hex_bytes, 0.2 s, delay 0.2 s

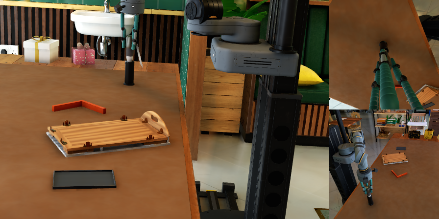R -125 357 2184, -2 100 3, 100 1 8, 37. Base. Camera 528, 2 28 96, 100 -6 0

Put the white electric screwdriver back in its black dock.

8037F9824800800800D88800800800
